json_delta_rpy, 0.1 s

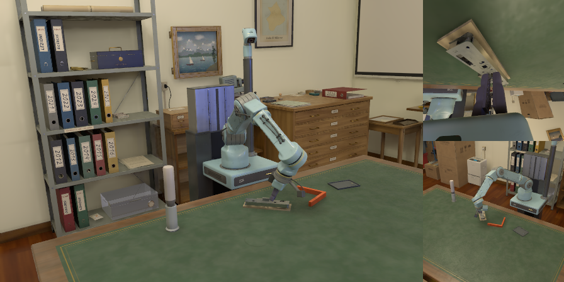R 604 -194 49, -37 -17 -91, 50 -86 -4, 6. Base. Camera 1636 -1056 608, -84 49 -24, 51 86 -4

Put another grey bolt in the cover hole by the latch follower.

{"arm": {"position": {"x": -0.5, "y": -0.2, "z": 0.3}, "rotation": {"roll": 0.0, "pitch": 0.0, "yaw": -0.2}, "grip": 0.05}}
